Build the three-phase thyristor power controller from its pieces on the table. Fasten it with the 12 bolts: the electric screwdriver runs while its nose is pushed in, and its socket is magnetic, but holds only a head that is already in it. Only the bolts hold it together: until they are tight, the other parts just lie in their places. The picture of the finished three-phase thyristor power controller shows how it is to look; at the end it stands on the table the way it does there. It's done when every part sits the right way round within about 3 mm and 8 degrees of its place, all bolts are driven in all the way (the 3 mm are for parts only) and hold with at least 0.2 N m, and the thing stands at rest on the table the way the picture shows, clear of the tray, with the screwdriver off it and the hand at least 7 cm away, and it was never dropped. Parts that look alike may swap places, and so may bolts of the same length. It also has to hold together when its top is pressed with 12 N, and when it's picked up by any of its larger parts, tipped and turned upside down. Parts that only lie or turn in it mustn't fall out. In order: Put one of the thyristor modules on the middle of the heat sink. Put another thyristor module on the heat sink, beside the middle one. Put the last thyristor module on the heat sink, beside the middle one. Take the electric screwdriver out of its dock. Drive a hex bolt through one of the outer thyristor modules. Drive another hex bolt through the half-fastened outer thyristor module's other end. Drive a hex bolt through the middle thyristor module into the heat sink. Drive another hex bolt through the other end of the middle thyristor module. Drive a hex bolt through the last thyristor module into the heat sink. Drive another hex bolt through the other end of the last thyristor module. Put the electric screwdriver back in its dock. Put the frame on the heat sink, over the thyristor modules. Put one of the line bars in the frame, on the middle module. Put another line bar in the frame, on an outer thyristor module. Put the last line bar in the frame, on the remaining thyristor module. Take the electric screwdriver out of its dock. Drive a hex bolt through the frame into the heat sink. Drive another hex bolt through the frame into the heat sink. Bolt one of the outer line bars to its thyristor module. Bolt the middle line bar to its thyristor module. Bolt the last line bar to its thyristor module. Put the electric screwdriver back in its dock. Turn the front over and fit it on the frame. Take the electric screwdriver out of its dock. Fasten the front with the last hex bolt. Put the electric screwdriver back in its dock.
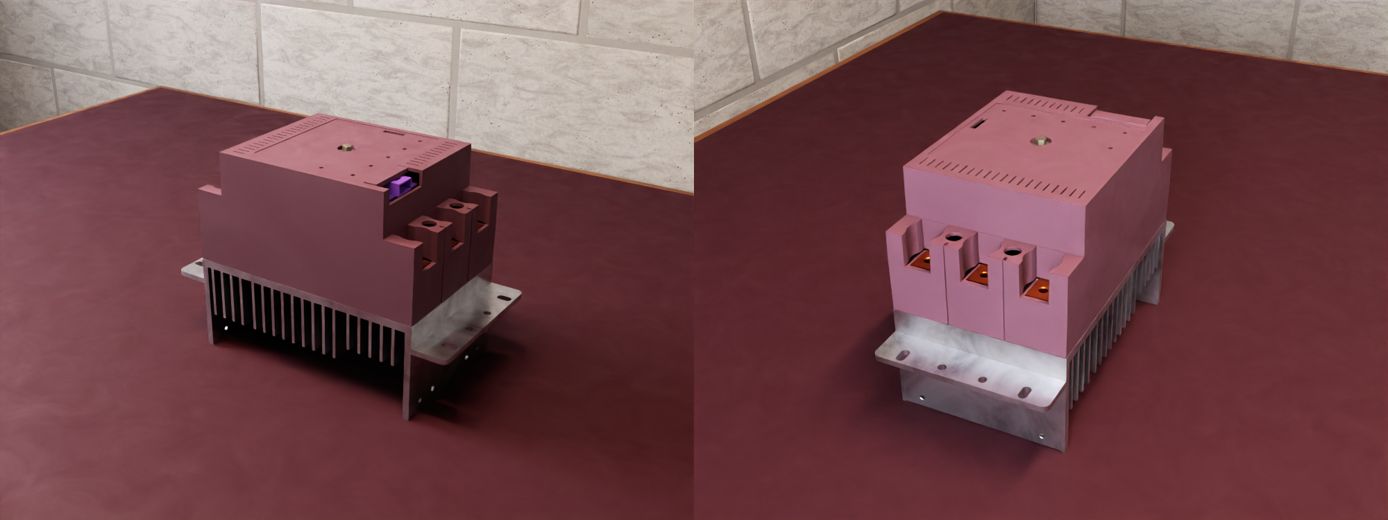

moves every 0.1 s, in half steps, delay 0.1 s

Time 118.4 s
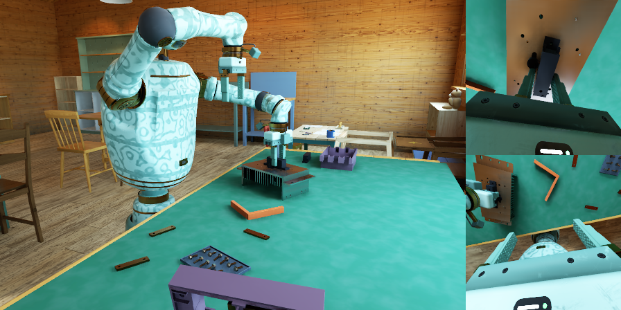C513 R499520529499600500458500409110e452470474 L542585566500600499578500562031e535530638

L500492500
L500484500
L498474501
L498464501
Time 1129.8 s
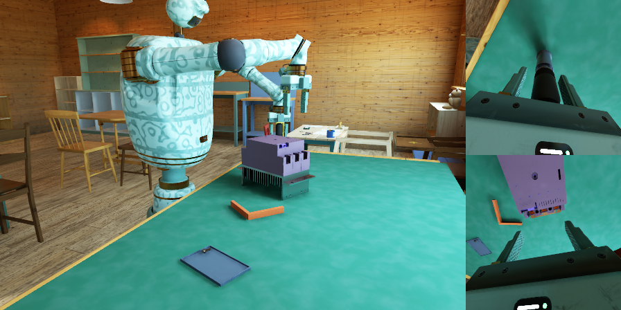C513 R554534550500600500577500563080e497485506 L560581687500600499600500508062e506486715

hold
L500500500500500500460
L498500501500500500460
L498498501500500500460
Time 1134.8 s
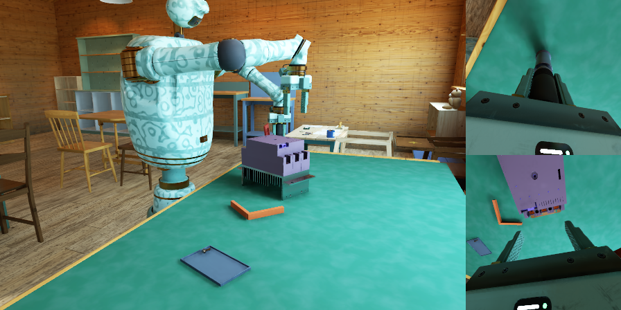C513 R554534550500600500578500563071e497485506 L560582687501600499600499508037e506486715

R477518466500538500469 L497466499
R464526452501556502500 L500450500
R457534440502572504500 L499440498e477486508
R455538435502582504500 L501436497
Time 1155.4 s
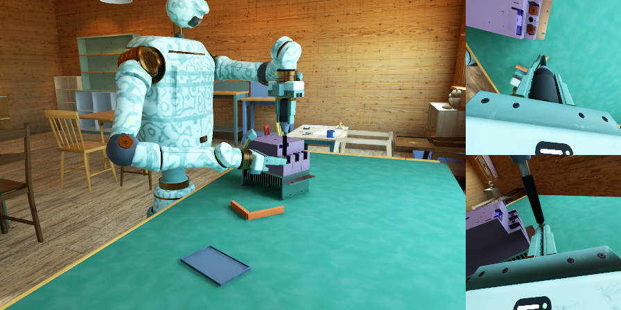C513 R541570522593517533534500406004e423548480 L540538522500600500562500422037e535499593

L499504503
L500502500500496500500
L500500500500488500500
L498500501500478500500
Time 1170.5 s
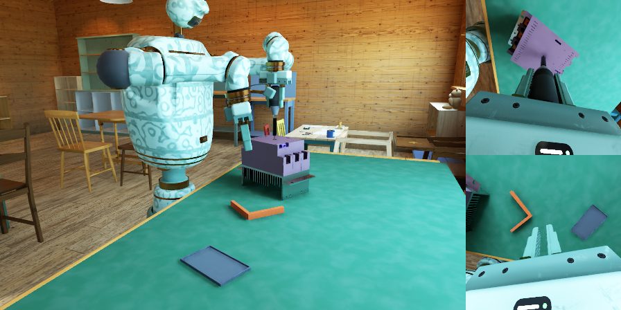C513 R508550480516599500501500400014e431495455 L538530569500600501587500450037e553492637

L498500501
hold
hold
hold
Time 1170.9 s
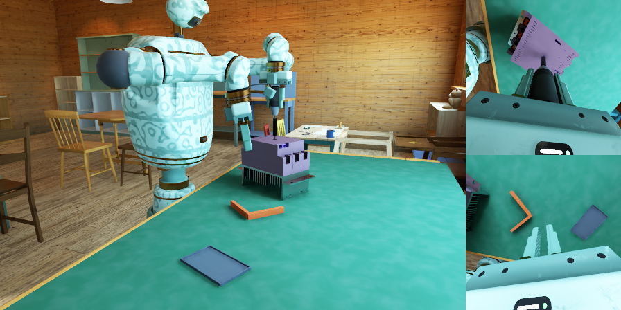C513 R508550480516599500501500400014e431495455 L538530569500600501587500450037e553492637

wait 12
L497498499
L498496501
L498494501
hold
L498494501
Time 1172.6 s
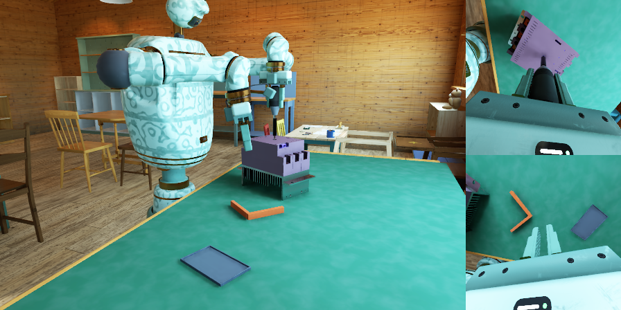C513 R508550480516599500501500400014e431495455 L538530569500600501587500450037e553492637

L498496501
L498498501
L498500501
L498500501
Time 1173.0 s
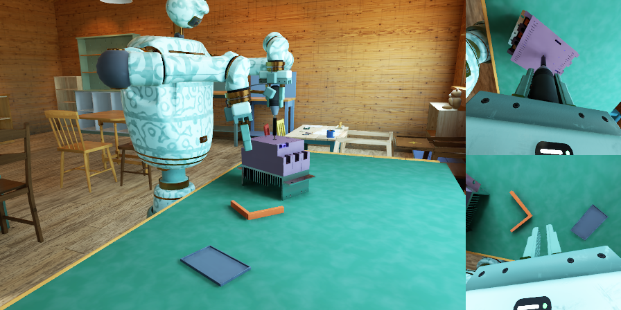C513 R508550480516599500501500400014e431495455 L538530569500600501587500450037e553491637

L499500503
hold
hold
hold
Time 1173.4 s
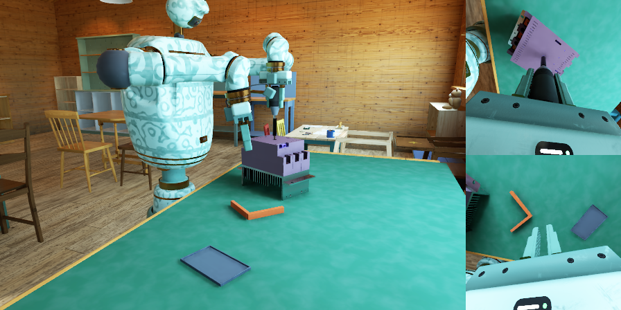C513 R508550480516599500501500400014e431495455 L538530569500600500587500450037e553492638

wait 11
L498504501
L498506501
L498508501
L500508500
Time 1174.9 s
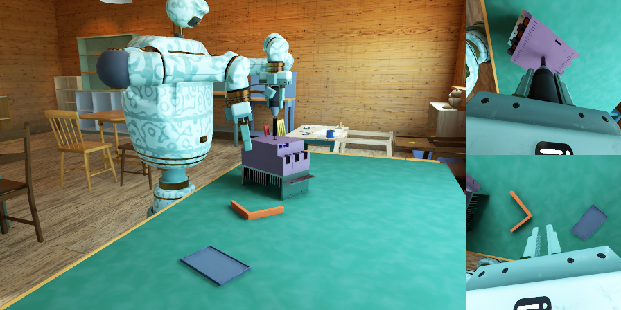C513 R508550480516599500501500400014e431495455 L538530569500600500587500450037e553492638

L500508500
L498506501
L498500501
L498502501
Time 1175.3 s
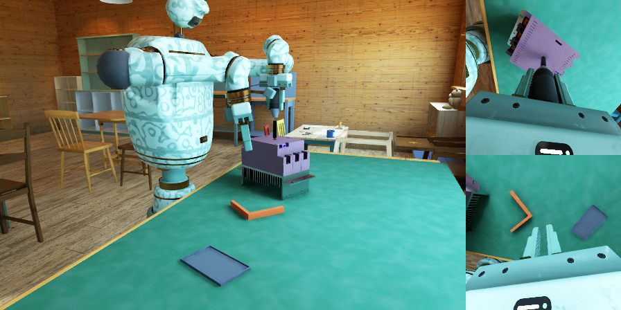C513 R508550480516599500501500400014e431495455 L538532569500600501587500450037e553493638

L498508501
L498510501
L498512501
hold
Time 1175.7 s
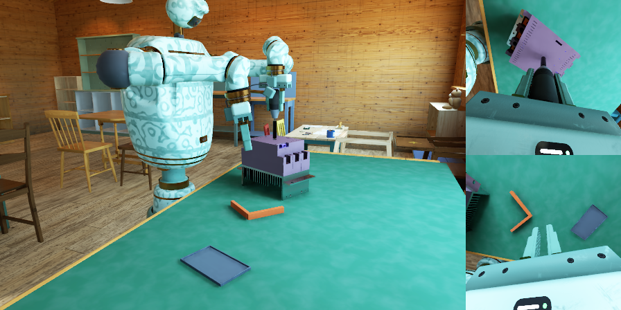C513 R508550480516599500501500400014e431495455 L538533569501600500587500450037e553494638

hold
L498506501
L498508501
L498508501
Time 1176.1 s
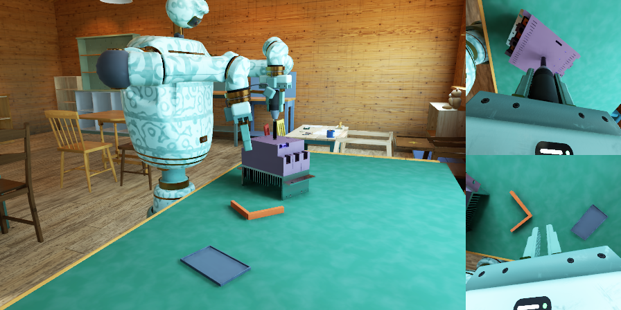C513 R508550480516599500501500400014e431495455 L538534569501600500587500450037e553495638

L498508501
L498508501
L498508501
L498508501
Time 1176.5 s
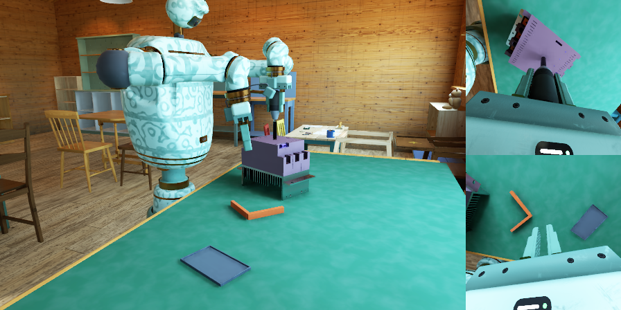C513 R508550480516599500501500400014e431495455 L538534569501600500587500450037e553495638

L498510501
hold
hold
hold
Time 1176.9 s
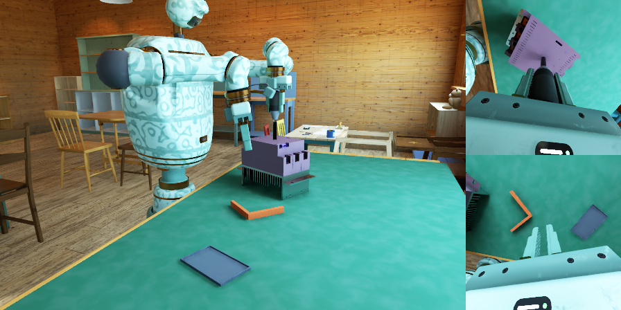C513 R508550480516599500501500400014e431495455 L538534569501600500587500450037e553495638

hold
hold
L498508501
L498510501
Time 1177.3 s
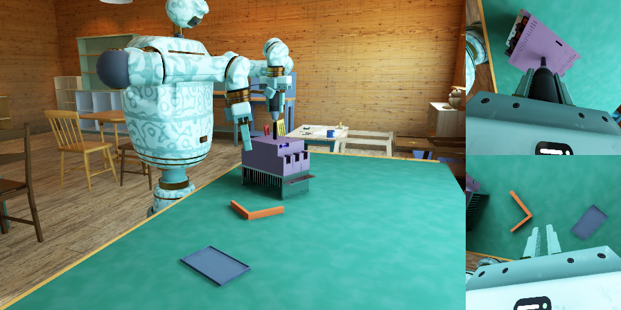C513 R508550480516599500501500400014e431495455 L538535569501600500587500450037e553495638

hold
hold
hold
hold
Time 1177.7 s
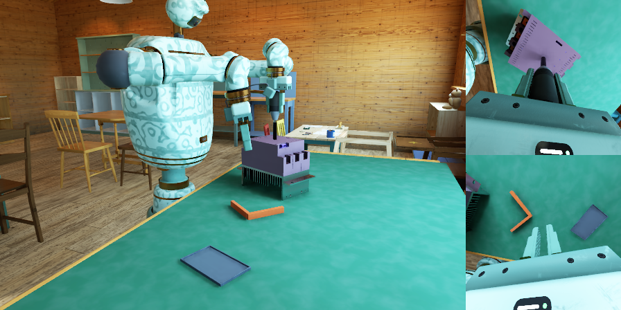C513 R508550480516599500501500400014e431495455 L538535569501600500587500450037e553495638

hold
L498508501
L498510501
hold
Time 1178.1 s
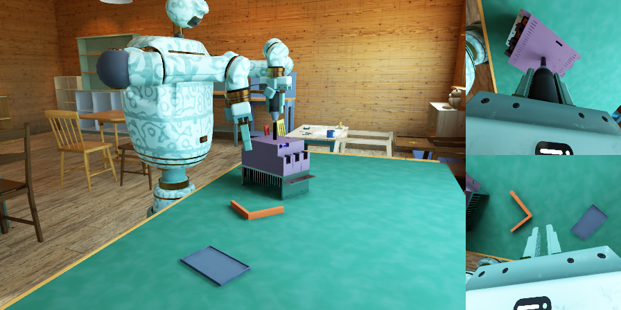C513 R508550480516599500501500400014e431495455 L538535569501600500587500450037e553496638

hold
hold
hold
L498510501
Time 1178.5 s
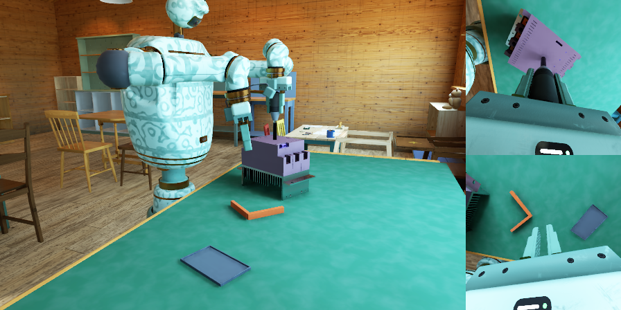C513 R508550480516599500501500400014e431495455 L538535569501600500587500450037e553496638

hold
hold
hold
L496510502
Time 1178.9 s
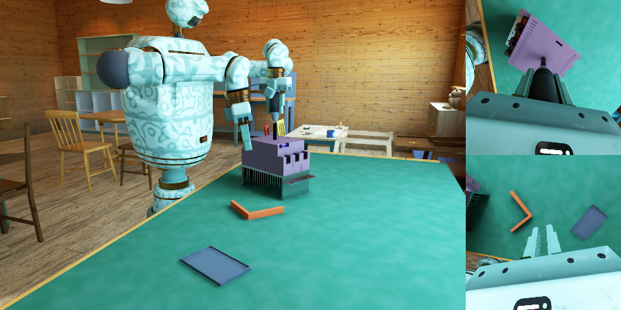C513 R508550480516599500501500400014e431495455 L538535569500600500587500450037e553496638

hold
L498510501501500502500
hold
hold
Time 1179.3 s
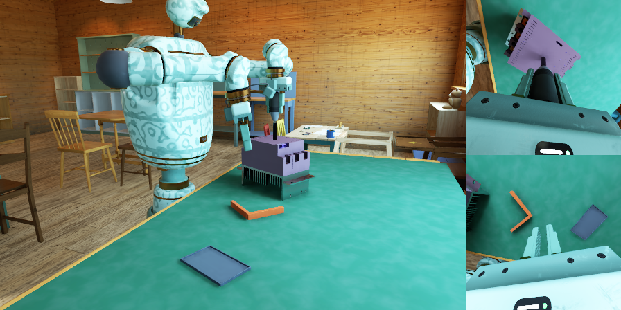C513 R508550480516599500501500400014e431495455 L538535569501600500587499450037e553496638

hold
hold
Le490342513
hold
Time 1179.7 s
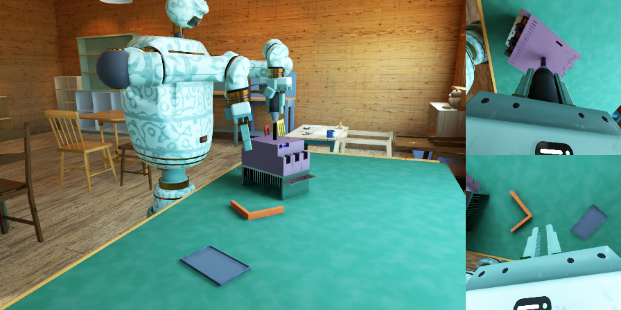C513 R508550480516599500501500400014e431495455 L538535569501600500587500451037e553496638

L502510504500498504490
L502510504502498504490
L501510502502500504490
L501510502501500502490
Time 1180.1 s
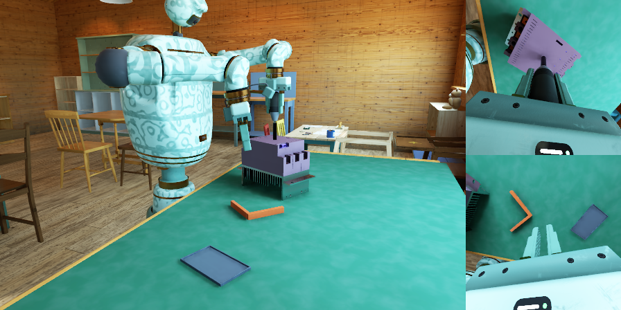C513 R508550480516599500501500400014e431494456 L538535569501600500587499450037e552475640

hold
hold
hold
hold
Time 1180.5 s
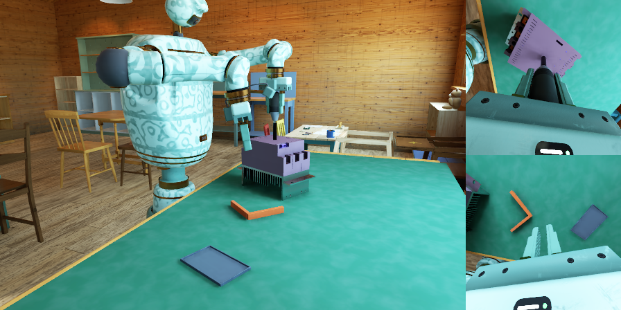C513 R508550480516599500501500400014e431494456 L538535569500600499587499450037e552476640

hold
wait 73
L501504502
L501496502
L500482504
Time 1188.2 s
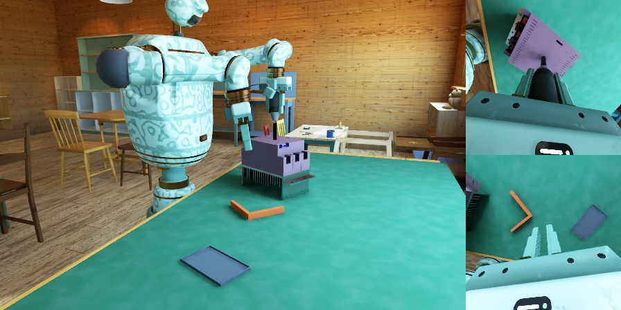C513 R508550480516599500501500400014e431494456 L538535569500600500587500450037e552476640

L502470510502498499500
L506462528502492499500
L507468547500484500500
L508482570500478500500
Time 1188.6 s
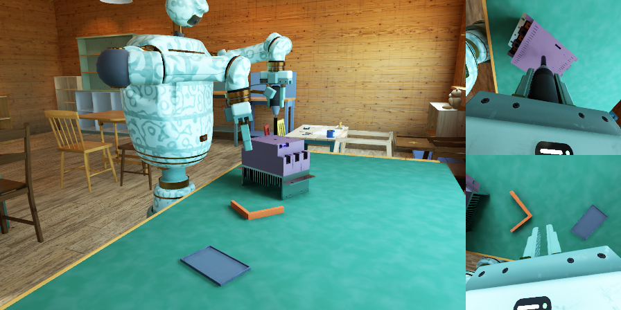C513 R508550480516599500501500400014e431494456 L539529573500600500589500454037e551472643

L511492587500474500500
L514498594500470500500
L515500596501468502500
L516500598503468501500
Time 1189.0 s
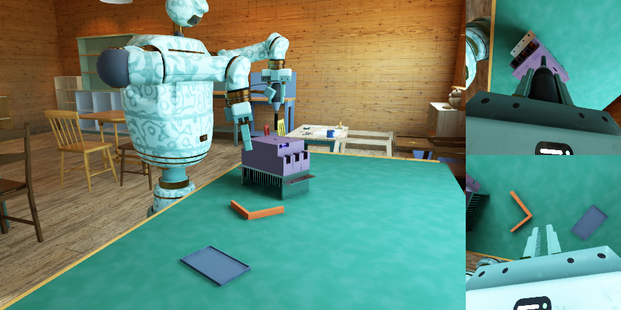C513 R508550480516599500501500400014e431494456 L542528592500600499596499474037e548470662

L515498596502468499500
L515498596500468500500
L516498598501470502500
L515502596503470501500
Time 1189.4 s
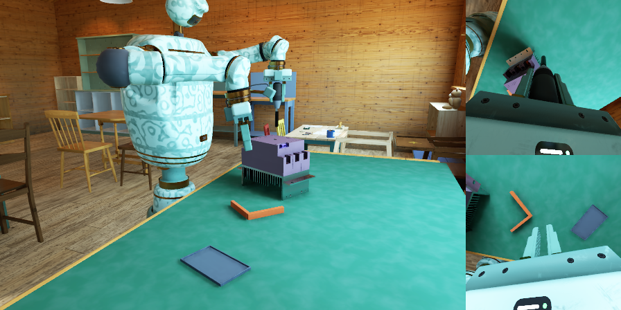C513 R508550480516599500501500400014e431494456 L546528613500600499600500498037e540473683

L515508591502468499500
L517516591502468499500
L517522591502468499500
L514528590500468500500
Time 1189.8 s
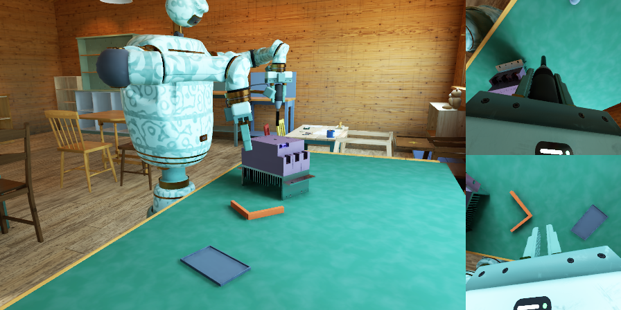C513 R508550480516599500501500400014e431494456 L550531633500600499598500521037e528480700

L514532590500468500500
L515534591502468499500
L515534591502470499500e438542533
L513534590502470499500
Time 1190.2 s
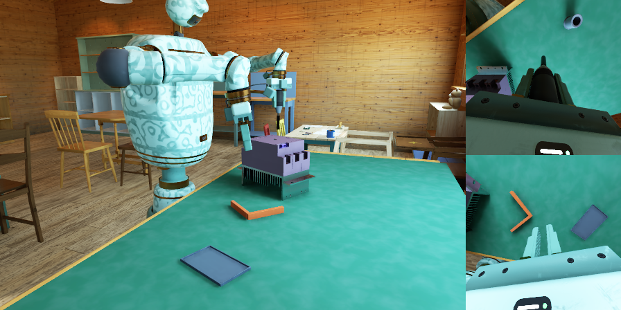C513 R508550480516599500501500400014e431494456 L554539653500600499590500544037e514489711

L512532588500468500500
L514532590500468500500e449526518
L514534590502468499500
L516532582502472499500
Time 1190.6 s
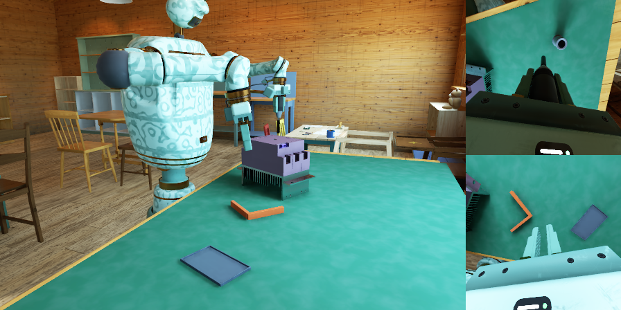C513 R508550480516599500501500400014e431495455 L557547672500600499577501564037e501497716

L514528572502476499500e474516505
L509520553502482499500
L506512530502488499500
L502506514
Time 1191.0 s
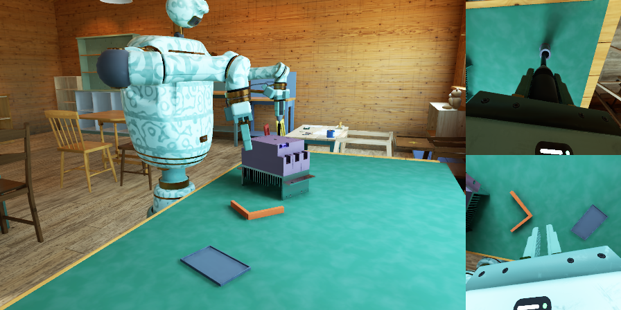C513 R508550481516599500501499400014e431495455 L560552686500600500565500576037e495500718

hold
hold
hold
hold
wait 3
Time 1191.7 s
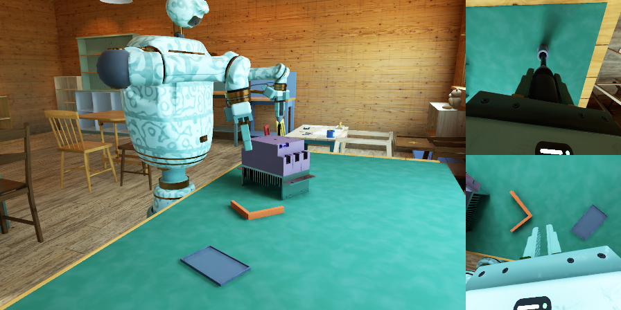C513 R508550480516599500501500400014e431495455 L561553687500600500564500577037e495500718

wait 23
L500500500
L500504500
L497514499497500499500
L497522499
L497532499
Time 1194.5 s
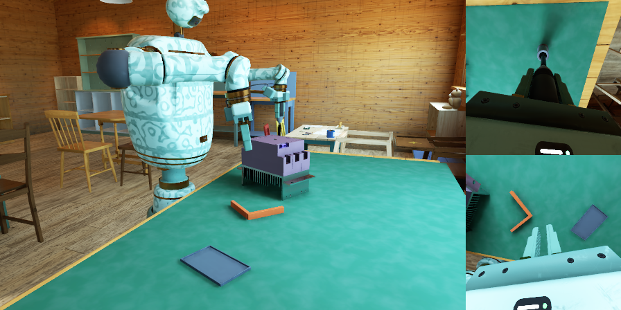C513 R508550480516599500501500400014e431495455 L561555687500600500564500577037e495500718

L498540501499500498500e497512499
L498548501
L498552501
L498550501
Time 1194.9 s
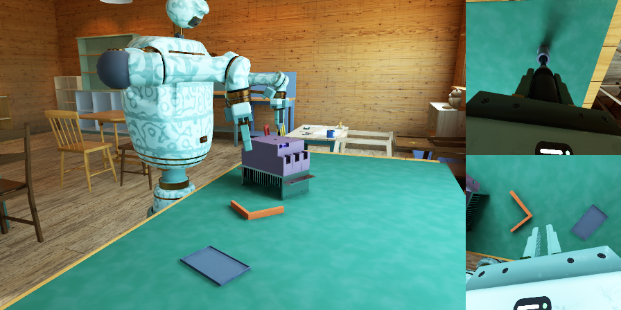C513 R508550480516599500501500400014e431495455 L560565687501600499564500577037e494502718

L498546501e513484499
L499540498
L499532498e516482497
L499522498
